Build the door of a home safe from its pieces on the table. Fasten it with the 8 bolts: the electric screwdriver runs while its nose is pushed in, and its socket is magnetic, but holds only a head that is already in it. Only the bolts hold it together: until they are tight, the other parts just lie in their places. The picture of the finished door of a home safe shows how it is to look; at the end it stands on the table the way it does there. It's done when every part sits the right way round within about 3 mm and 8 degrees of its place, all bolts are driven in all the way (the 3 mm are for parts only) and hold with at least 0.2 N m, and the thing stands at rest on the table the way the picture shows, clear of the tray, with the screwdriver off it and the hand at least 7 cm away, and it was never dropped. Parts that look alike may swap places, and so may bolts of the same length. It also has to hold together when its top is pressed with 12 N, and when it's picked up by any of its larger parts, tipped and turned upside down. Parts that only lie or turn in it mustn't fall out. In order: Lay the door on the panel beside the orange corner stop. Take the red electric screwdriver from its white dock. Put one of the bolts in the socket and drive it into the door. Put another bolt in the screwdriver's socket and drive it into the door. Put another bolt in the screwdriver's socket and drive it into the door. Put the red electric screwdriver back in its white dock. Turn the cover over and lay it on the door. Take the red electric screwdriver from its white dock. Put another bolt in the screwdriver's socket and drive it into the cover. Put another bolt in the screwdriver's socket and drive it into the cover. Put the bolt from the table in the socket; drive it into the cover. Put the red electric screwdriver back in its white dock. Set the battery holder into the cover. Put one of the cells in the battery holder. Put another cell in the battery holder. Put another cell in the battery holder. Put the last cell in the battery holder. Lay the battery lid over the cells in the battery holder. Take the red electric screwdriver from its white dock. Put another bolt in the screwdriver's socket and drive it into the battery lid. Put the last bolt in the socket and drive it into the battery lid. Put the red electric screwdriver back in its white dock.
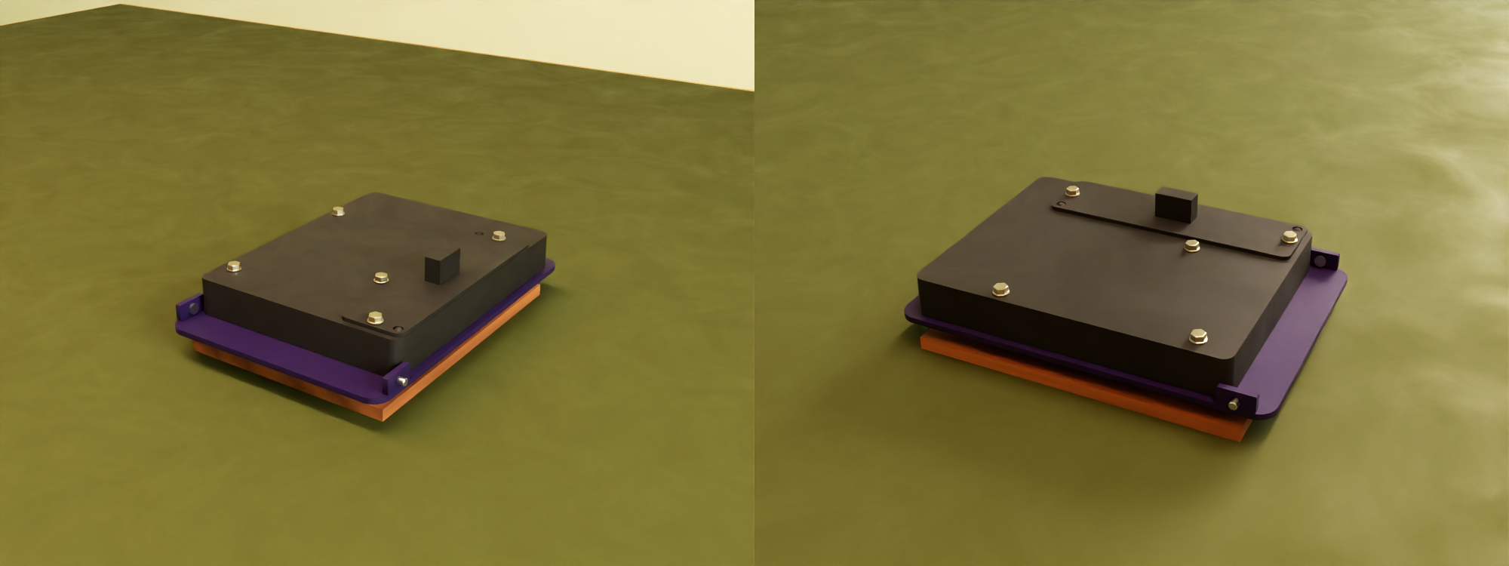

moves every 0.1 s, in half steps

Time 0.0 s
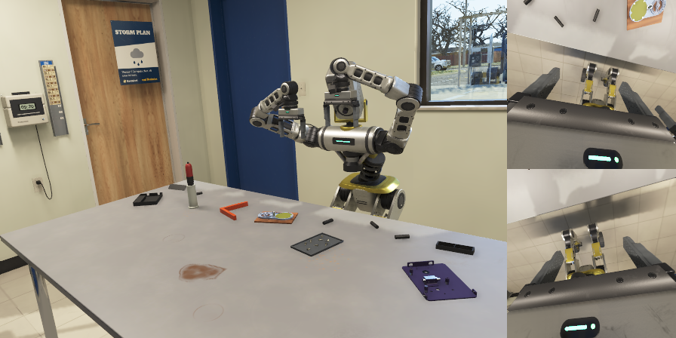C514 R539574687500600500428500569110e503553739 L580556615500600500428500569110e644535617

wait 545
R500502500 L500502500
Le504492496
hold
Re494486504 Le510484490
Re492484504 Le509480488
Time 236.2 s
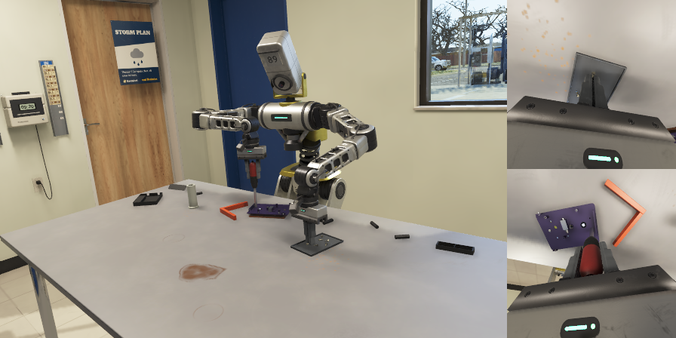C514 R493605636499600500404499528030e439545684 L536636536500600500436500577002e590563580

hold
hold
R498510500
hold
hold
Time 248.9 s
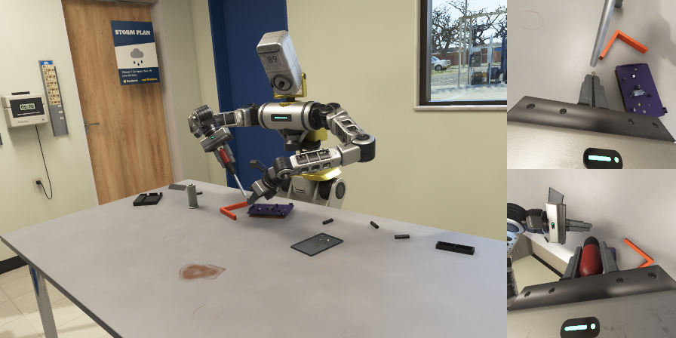C514 R472582605539587468414546520030e434550691 L488617593442567547563500578002e590571582

hold
hold
hold
hold
hold
hold
hold
hold
hold
hold
hold
hold
hold
hold
hold
R500498500
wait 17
R502500502
R508506504
R510510504
R508510502
R504506498 L500498500
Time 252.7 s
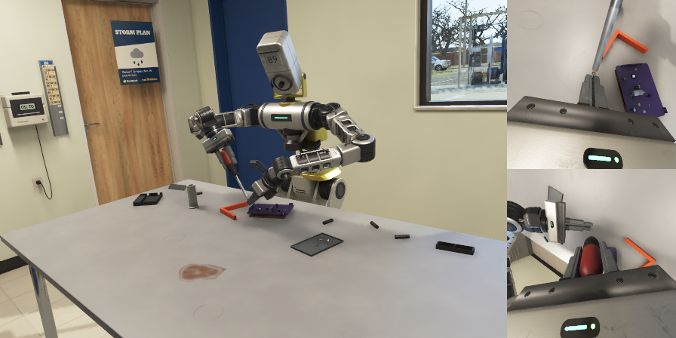C514 R473584605539587468414546520030e434551691 L488617593442567547563500578002e590571582

R502506498
R502504498
R502504498
R502502498496490504500
R502502500486470511500
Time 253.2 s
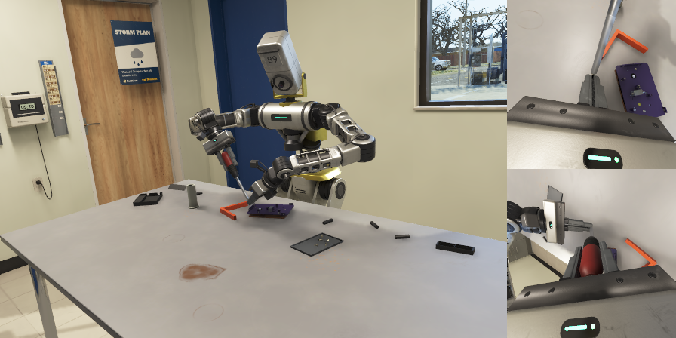C514 R474585605539587468413545517030e435552691 L488617593442567546563500578002e590571582

R502500500481456517500
R500500500479450519500
R500500498479450519500
R500502500479452517500e500500500
R500500500477452519500
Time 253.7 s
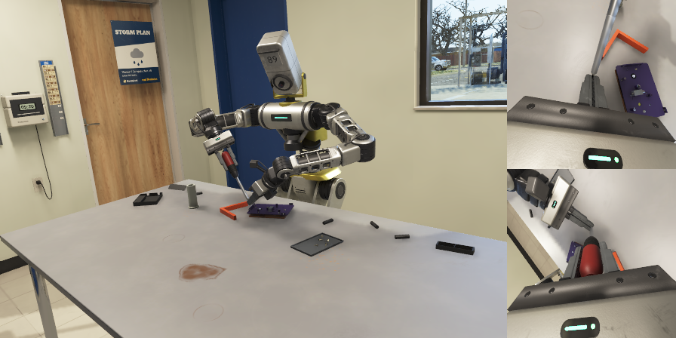C514 R474585605539587468409530471030e435553690 L488617593442567546563500578002e590571582

R500500500477452519500
R500500500479452519500
R502498500479452519500
R502498500479450519500
R502498500477450519500
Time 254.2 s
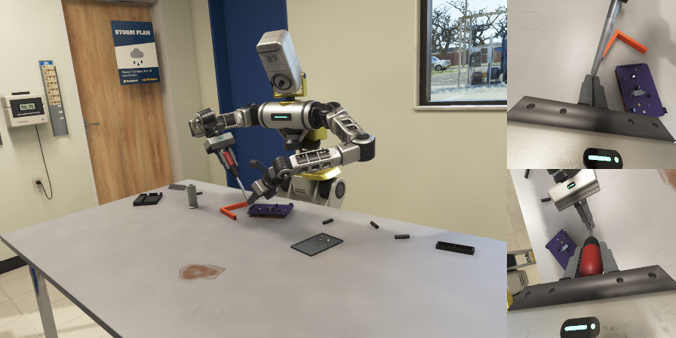C514 R474585605538587468429505429030e435554690 L488617594442567547563500578002e590571582

R500498500477452517500
R500498500479452517500
R500498500483462513500
R500500500490482506500
R500500500
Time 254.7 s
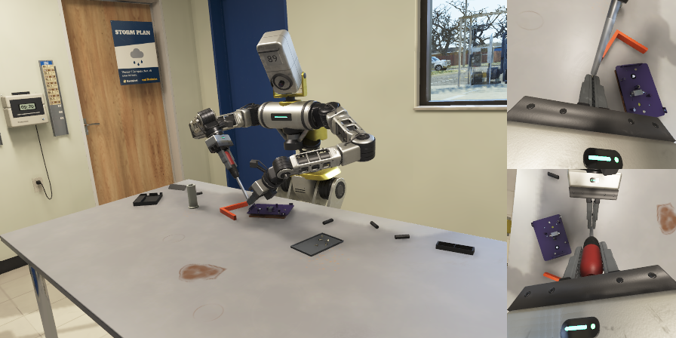C514 R474585605539586468459485410030e435556690 L488617593442567546563500578002e590571582

hold
R500500500500500500500
hold
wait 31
L500500500500500500515
L500500500500500500508
